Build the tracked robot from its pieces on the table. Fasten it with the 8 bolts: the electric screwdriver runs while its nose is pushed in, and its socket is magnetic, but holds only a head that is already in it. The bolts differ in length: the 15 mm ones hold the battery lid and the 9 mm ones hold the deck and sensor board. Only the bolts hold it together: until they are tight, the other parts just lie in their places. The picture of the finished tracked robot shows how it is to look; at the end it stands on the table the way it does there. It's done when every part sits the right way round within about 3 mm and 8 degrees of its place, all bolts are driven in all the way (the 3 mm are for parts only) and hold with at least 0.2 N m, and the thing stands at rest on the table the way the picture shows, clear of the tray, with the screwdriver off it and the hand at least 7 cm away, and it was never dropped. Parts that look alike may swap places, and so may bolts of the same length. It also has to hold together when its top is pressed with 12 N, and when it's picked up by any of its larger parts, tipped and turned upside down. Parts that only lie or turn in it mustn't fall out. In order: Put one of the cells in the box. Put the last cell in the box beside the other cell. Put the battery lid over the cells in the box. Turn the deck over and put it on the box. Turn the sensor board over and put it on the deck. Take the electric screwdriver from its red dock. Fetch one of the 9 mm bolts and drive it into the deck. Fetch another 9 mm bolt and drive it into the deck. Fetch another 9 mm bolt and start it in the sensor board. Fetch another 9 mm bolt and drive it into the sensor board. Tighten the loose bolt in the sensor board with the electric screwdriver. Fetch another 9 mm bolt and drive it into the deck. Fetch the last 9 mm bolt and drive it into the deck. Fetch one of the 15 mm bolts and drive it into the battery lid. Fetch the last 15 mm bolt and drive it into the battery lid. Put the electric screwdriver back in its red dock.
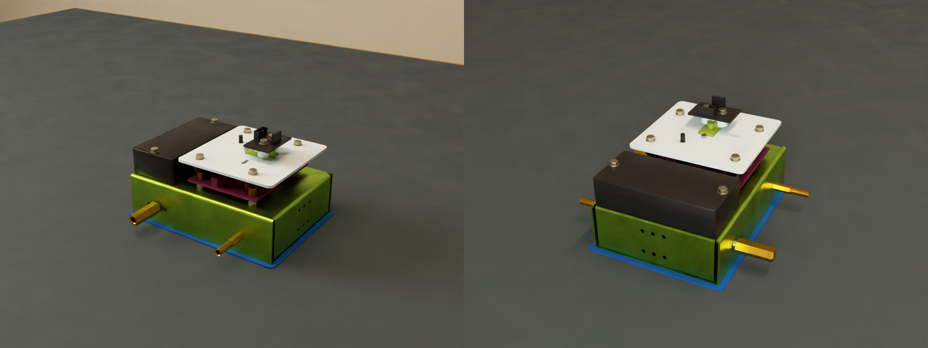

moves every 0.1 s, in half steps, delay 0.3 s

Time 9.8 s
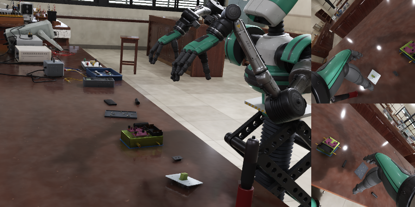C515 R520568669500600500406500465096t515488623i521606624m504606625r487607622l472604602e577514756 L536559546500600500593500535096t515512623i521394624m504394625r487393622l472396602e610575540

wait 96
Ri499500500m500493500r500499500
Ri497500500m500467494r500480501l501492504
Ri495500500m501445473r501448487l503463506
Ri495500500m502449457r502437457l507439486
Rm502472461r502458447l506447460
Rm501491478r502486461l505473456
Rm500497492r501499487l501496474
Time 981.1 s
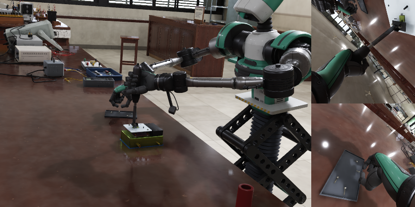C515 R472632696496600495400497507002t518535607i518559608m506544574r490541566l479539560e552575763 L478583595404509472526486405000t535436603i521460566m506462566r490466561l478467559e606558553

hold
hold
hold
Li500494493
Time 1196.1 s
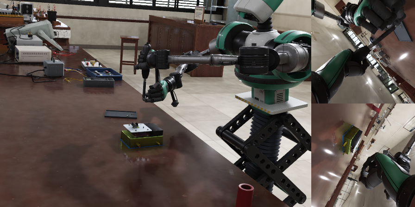C515 R498604641408523468532498405000t518539606i519552608m506544564r490542557l478542552e553580761 L485568648413510548451485414000t535436603i520461566m505462566r491466562l478468559e588545566

R503496497500518500500e496512484
R501496499500514500500
R501498499500508500500
R503502500500500500500
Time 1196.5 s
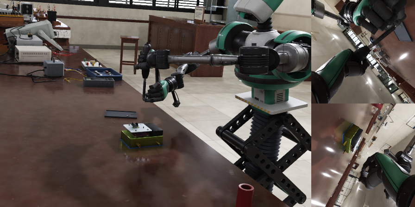C515 R498604641406524477523498403000t518539606i519552608m506544564r490542557l478542552e553582758 L485568648413510548451485414000t535436603i520461566m505462566r491466562l478468559e588545566

R501504501500494500500
R500508503 Lm500492494
R499510501
R500510500
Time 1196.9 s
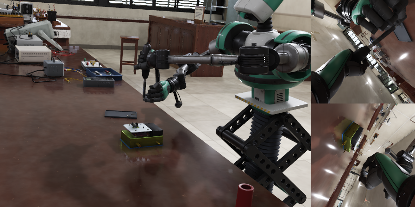C515 R498604641405523479521498402000t518539606i519552608m506544564r490542557l478542552e553583757 L485568648413510548451485414000t535436603i520461566m505462566r491466562l478468559e588545566

R501508499
R503506500t499504499
hold
R501502501
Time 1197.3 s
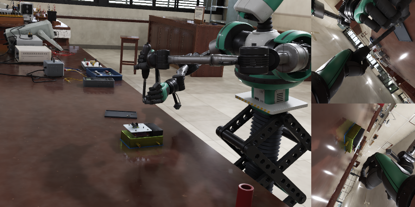C515 R498607641405524478523498403000t518539606i519552608m506544564r490542557l478542552e554583758 L485568648413510548451485414000t535436603i520461566m506462566r491466562l478468559e588545566

Ri501496497
Rt500503498
hold
Ll499491489
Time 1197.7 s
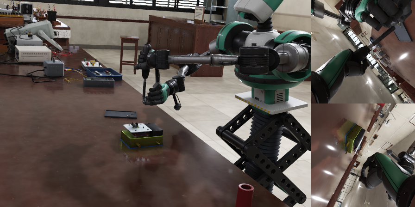C515 R498608642405524478523498403000t517540607i520552608m506544564r490542557l478542552e554584758 L485568648413510548451485414000t535436603i520461566m506462566r491466562l478468559e588545566

Ri500496497
hold
hold
hold
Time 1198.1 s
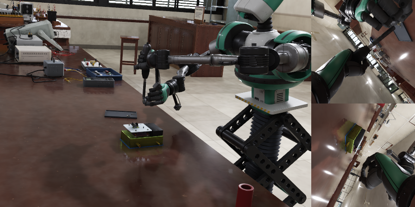C515 R498608642405524478523498403000t517540606i520552608m506544564r490542557l478542552e554584758 L485568648413510548451485414000t535436603i520461566m506462566r491466562l478468559e588545566

Li500494493
hold
hold
Ll500490489
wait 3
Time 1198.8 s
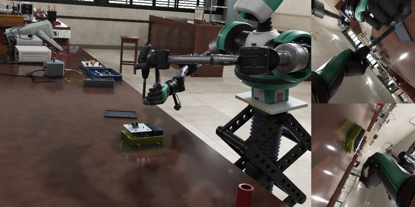C515 R498608642405524478523498403000t517539606i519552608m506544564r490542557l478542552e554584758 L485568648413510548451485414000t535436603i520461566m506462566r491466562l478468559e588545566

hold
hold
hold
hold
Li501494492
hold
Rt501503498 Lr499492493
hold
hold
Li500494492
Lm499493493
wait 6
Lm500492494
hold
hold
hold
Ll499491490
hold
hold
L501496499
L501488499l500491489
L500480500
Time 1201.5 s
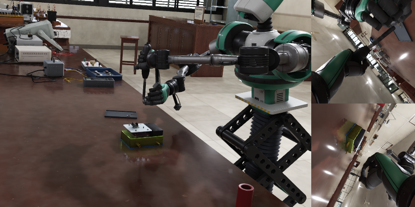C515 R498608642405524478523498403000t517539606i519552608m506544564r490542557l478542552e554584758 L485568648413510548451485414000t535436603i520461566m505462566r491466562l477468559e588545566

L501478501
L503478503
L501478501
L500482500
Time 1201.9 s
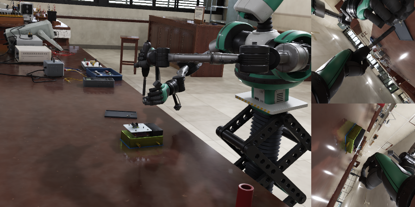C515 R498608641405524478523498403000t517539606i519552608m506544564r490542557l478542552e554584758 L485565648413510548451485414000t535436603i520461566m505462566r491466562l478467559e588543566

L500490500
hold
hold
hold
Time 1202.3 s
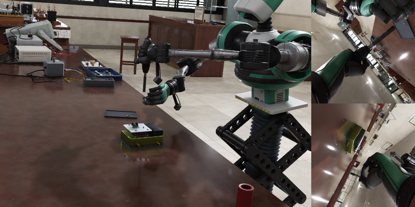C515 R498608642405524478523498403000t517539606i519552608m506544564r490542557l478542552e554584758 L485562648413510548451485414000t535436603i520461566m505462566r491466562l478467559e588542566

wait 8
Ll500491488
Lm500493493
hold
hold
hold
hold
hold
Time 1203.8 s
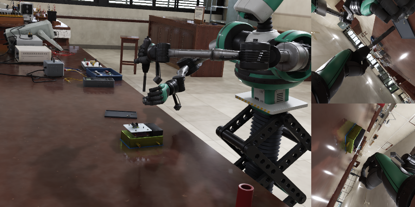C515 R498608642405524478523498403000t517539606i519552608m506544564r490542557l478542552e554584758 L485562648413510548451485414000t535436603i520461566m506462566r491466562l478468559e588542566

hold
hold
hold
hold
Lm500492494
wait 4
R508498500t501503499i501497498 Ll499491489
R521494505t500502499i500498498m500500501r500500501
R532490508500502500500t500502500m500500502l501499501
R535488511503504500500i500498499m500500503r500499502l501499502
R536488518504510499500t500501500
R537490528509518495500m500500502r500499502 Ll500491489
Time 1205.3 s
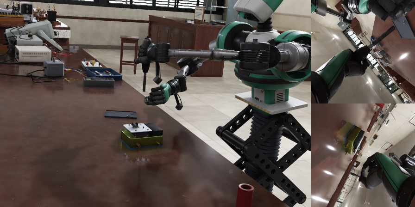C515 R502607642405524478522498402000t518539606i519552607m506544565r490542558l478541552e555584759 L485562648413510548451485414000t535436603i520461566m506462566r491466562l477468559e588542566

R534490537513526493500m500500502l500500501
R528492539514530492500i500499499 Lr499493492
R521494538517532489500r500500501l500499501
R513498534517532487500m500500501e485512473
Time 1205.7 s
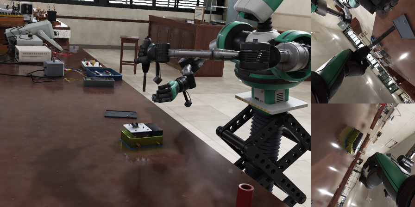C515 R509605647404527488513502401000t518539607i519552608m506544567r490541560l479541554e556584761 L485562648413510548451485414000t535436603i520461566m506462566r491466562l478468559e588542566

R504502531515532484500t500502499r500500501
R497506532515532481500l500500501
R490506531515528478500m500500501
R485508531512526475500 Lr499492493
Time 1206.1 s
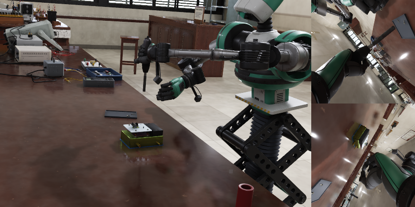C515 R512605656407535513492514401000t518539607i519552607m507544569r490541561l479540555e555585758 L485562648413510548451485414000t535436603i520461566m506462566r490466561l478468559e588542566

R482512530510524472500 Lm499492494
R478512529510522469500
R475512529507518466500
R472512529503516465500
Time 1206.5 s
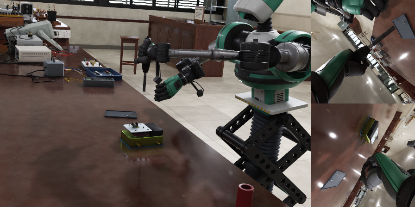C515 R510607664419547534476526407000t518540607i519553607m507544569r490541562l478540556e552587753 L485562648413510548451485414000t535436603i520461566m506462566r490466561l478468559e588542566

R472512529500512465500
R472512529497508465500
R471512530494506464500
R469512531491504464500 Li500494491
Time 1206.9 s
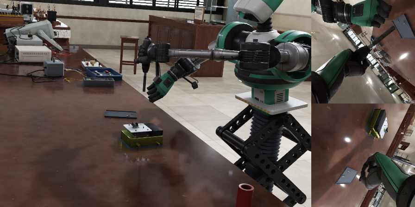C515 R505611671440566546472537411000t517540607i519552607m507544570r490541562l478540556e550585751 L485562648413510548451485414000t535436603i520461566m505462566r490466562l478468559e588542566

R469514529489500464500
R466516526486498464500
R462516524483496467500
R461516523480494470500 Lm500493493
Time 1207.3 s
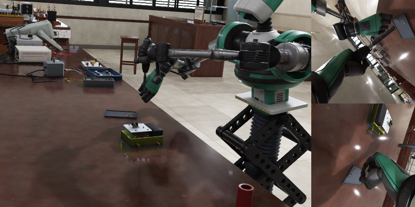C515 R500614677458579544479539410000t517540607i519552607m507544570r490541562l478540556e550583753 L485562648413510548451485414000t535436603i520461566m505462566r490466562l478468559e588542566

R458520522478492471500
R454522521477490472500
R448524518476490474500 Li500494492
R443526515473490476500
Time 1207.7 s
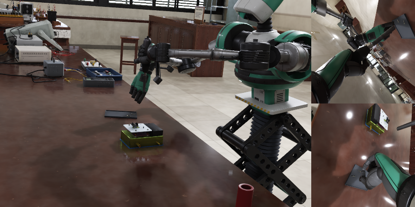C515 R493619681478592532491531405000t518540607i519552607m507544570r490541562l478540556e550582755 L485562648413510548451485414000t535436603i520461566m505462566r490466562l478468559e588542566

R440530512472488479500 Lm500492494
R437534509472488479500i500499500
R447536508477490484500
R466534507485494490500
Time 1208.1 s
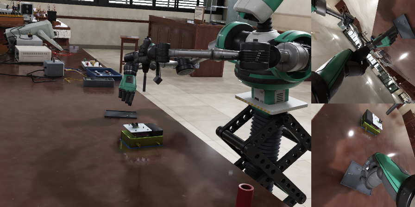C515 R482624684495599512503513401000t518540607i519552607m507544570r490541562l478540556e548583751 L485562648413510548451485414000t535436603i520461566m505462566r490466561l478468559e588542566

R483530508493498495500
R494526503
R500518500 Ll500490489
R501510501
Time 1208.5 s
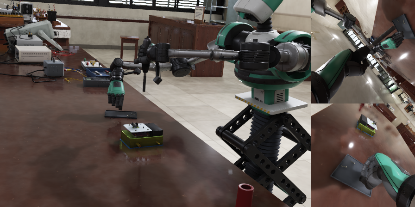C515 R472632685506600497510496401000t517540606i519553608m507544570r490541562l478540556e542582737 L485562648413510548451485414000t535436603i520461566m506462566r490466562l478468559e588542566

hold
hold
Li501494492
hold
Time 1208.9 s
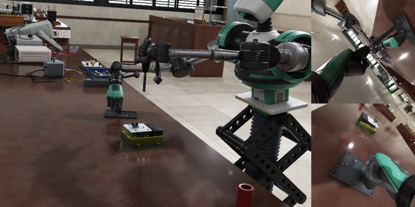C515 R472635685506600497510497401000t517540606i519553608m507544570r490541562l478540556e542583737 L485562648413510548451485414000t535436603i520461566m506462566r490466562l478468559e588542566

R500502500
R500506500
R501508499
R501508499
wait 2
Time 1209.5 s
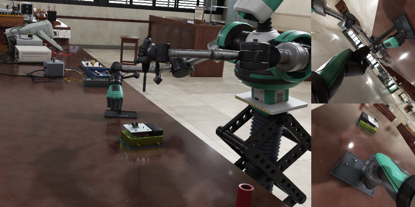C515 R472636685506600497510497401000t517540606i519553608m507544570r490541562l478540556e542583736 L485562648413510548451485414000t535436603i520461566m506462566r491466562l478468559e588542566

R501498501 Lr500492494
Li500494492
hold
Rt500501500
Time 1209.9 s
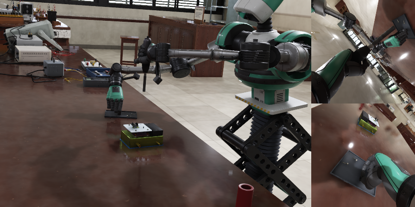C515 R472637685506600497510497401000t517540606i519553608m507544570r490541562l478540556e542583736 L485562648413510548451485414000t535436603i520461566m506462566r491466562l478468559e588542566

Rt500499500i500501500 Lr499492493
hold
Rt500498500i500503500
Rt500492501i499508500m500500502r500500502l500500502
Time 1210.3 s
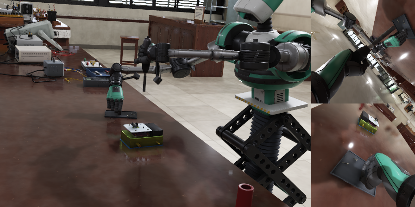C515 R472637685506600497510497401000t518540606i519553608m507544570r490541562l478540556e542583736 L485562648413510548451485414000t535436603i520461566m506462566r491466562l478468559e588542566

Ri499508500
Rt500495500m500500502r500499503 Ll499491489
Rt500498499m500500502r500500502l500500501
Rr500500502l501499502 Li500494493
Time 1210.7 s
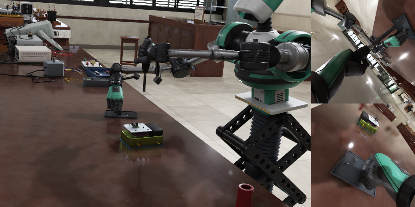C515 R472637685506600497510497401001t517535607i519558608m507544571r490541563l478540557e542583736 L485562648413510548451485414000t535436603i520461566m506462566r491466562l478468559e588542566

Rm500500502 Lr498492493
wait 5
R500496500
R497490500 Li500494492l500491489
R494484500 Lr499492493
R493482498
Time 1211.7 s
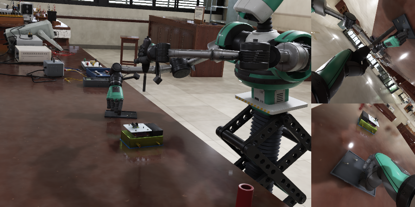C515 R472637685506600497510497401006t517532606i518562608m507544574r490541566l479539560e542583736 L485562648413510548451485414000t535436603i520461566m506462566r490466562l478468559e588542566

R493482498
R493482498 Lr500492493
R493484498
hold
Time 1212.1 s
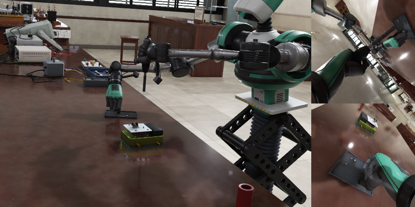C515 R471635685506600497510497401006t517532606i518562608m507544574r490541566l479539560e541582735 L485562648413510548451485414000t535436603i520461566m506462566r490466562l478468559e588542566

hold
Lm499492494
hold
Li501494492
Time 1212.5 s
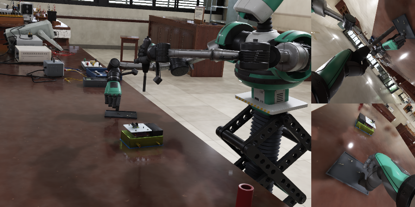C515 R470632684506600497510497401006t517532606i518562608m507544574r490541566l479539560e540580734 L485562648413510548451485414000t535436603i520461566m506462566r491466562l478468559e588542566

hold
Lr499493492
hold
hold
R500498500
hold
Li500494492m500492493
hold
hold
hold
hold
Lr498492493
hold
hold
hold
Lm500492494r499492493
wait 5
Lr500492493
hold
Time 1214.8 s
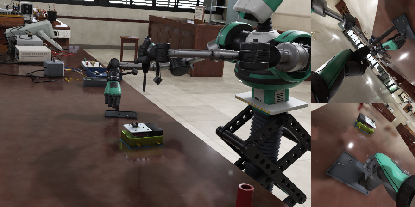C515 R470632684506600497510497401006t517532606i518562608m507544574r490541566l479539560e540580734 L485562648413510548451485414000t535436603i520461566m506462566r491466562l478468559e588542566

hold
hold
hold
hold
Lr499492493
Ll500490489
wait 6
Lr498492493
Ll500491489
hold
Lm500493493
hold
Lr499492493
hold
hold
hold
hold
hold
Ll499491489
hold
Lr500492493
hold
hold
hold
R501498501 L501496499500498497500m499492494
R501484501 L502494493500492497500l500491489
R500468500 L499490484499482499500
R501454499499502501500 L497488476499474499500
R503448497497506503500e503490524 L495486472500470500500r499492493
R500460494494518505500 L494486470500468500500m500492494
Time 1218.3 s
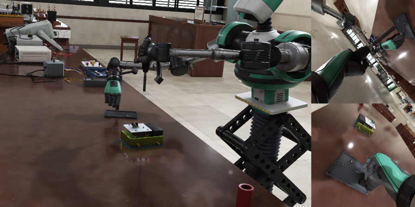C515 R469630685506600497510497401006t517532606i518562608m507544574r490541566l479539560e540580735 L485562647411511545454486412000t535436603i520461566m505462566r491466562l478468559e589541565

R500478489490528507500t500501500i500498500 L494484470499466499500
R502494487490532507500i500498499 L494486470499466499500
R502498487488534508500t501506498i501494497m500500498r500500498l500501498 L493484471499466499500
R502502487488534508500t501511495i502490495m500500497r500500497l500500497 L491486470499466499500r498493493
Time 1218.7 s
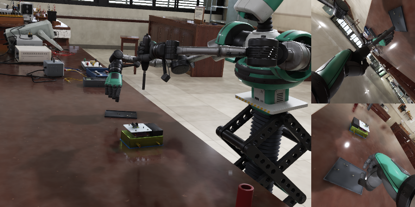C515 R469621683502600494501494400006t517532606i518562608m507544574r490541566l479539560e541579740 L483559640403510524475486404000t535436603i520461566m505462566r491466562l478468559e593538562

R503502489488534508500t501514493i502488493m500500497r500500497 L491484470500466497500
R503502492488536505500t501510495i502492496m500500497r500500497l501500497 L491486470501466499500
R503502492489536502500t499494504i498506505m499500502r500500502l500500502 L491486470500466500500e498472510
R503502494489536502500t499494503r500500502 L492490474499470499500
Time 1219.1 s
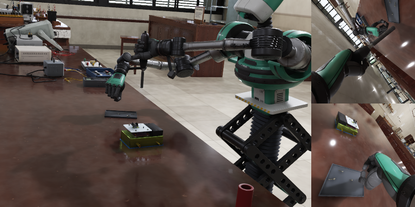C515 R469621680495599487477486404000t518540603i519554604m507544572r490541564l479539558e547584747 L481557633401510499500485401000t535436603i520461566m505462566r490466562l478468559e595531561

R504502496489534502500t499494503i498506503m500500504r500499503 L495488480499476499500
R504504499490534501500r500500502 L498492489499484499500r499492493
R503504500489534500500m500500501l500500501
R506504500489536500500 Lr500492493
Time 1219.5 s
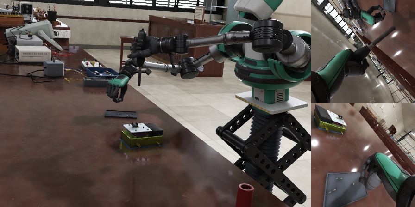C515 R470622678488597481453478415000t517537605i518558608m506544573r490540564l479539559e554588753 L479554626403510476522485404000t535436603i520461566m505462566r490466562l478468559e595525563

R506504500490536498500e522510515 L501498499501500499500
R504504502489534497500 Lm500493493
R504504502489534497500
R506504503489536497500
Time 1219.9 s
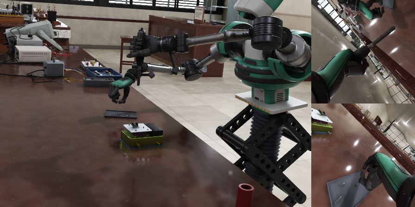C515 R470623678483596477430471434002t517535606i518559608m506544574r490540566l479539560e560591758 L479554625405510472527485405000t535436603i520461566m505462566r491466562l478468559e595523564

R506504503489536497500
R505506506490536495500
R505504506490534495500 L501498501501500499500
R505504506490534495500
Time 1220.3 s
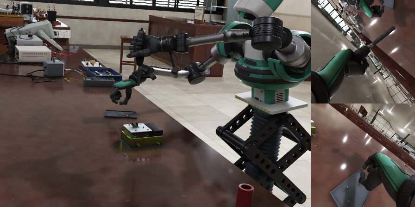C515 R471624679479594474417469454002t517535606i518559608m506544574r490540566l479539560e564594758 L479554624405510472527485405000t535436603i520461566m505462566r491466562l478468559e595523564

R505506506490536495500
R505506506490536495500
R507506507490534495500 Lm500492494
R507502507490534495500
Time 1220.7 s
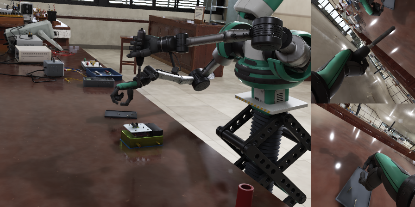C515 R471625680476593472407469479002t517535606i518559608m506544574r490540566l479539560e570601753 L479554625405511472527485405000t535436603i520461566m505462566r491466562l478468559e595523564

R507502505492536494500 Lr499493492
R507502505492536494500
R507502505492536494500
R507502505492536494500
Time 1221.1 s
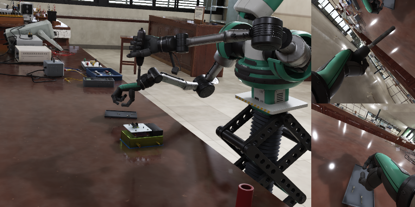C515 R472626681472592472404472506002t517535606i518559608m506544574r490540566l479539560e575608746 L479554625405511472527485405000t535436603i520461566m506462566r491466562l478468559e595523564

R506502503492534494500e504512461
R506502503492534494500
R506502503492536494500 Lr498492493l500491488
R506500503492536494500
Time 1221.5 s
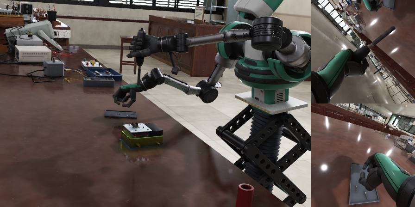C515 R474626683468591474409479536002t517535606i518559608m506544574r490540566l479539560e579613734 L479554625405511472527485405000t535436603i520461566m506462566r491466561l478468559e595523564

R506500503493534493500
R504500504493534493500e486498470 Lr499492493
R503500503493536493500e475492482
R503498503495536494500e469490488
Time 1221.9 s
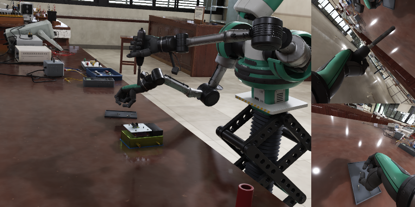C515 R475627683466591476419485557002t517535606i518559608m506544574r490540566l479539560e579615727 L479554625405511472527485405000t535436603i520461566m506462566r490466562l478468559e595523564

R503498503495536494500e468488489
R503498503493536493500e467486487
R504496502493534493500e467484485
R504496502495534491500
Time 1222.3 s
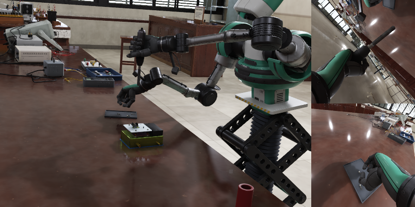C515 R475627684465592481439492579002t517535606i518559608m506544574r490540566l479539560e573613722 L479554625405511472527485405000t535436603i520461566m506462566r490466562l478468559e595523564

R501496501495536491500
R501496501493536493500 Ll500491489
R503498500493536493500
R503504500496532493500 Lr500492493
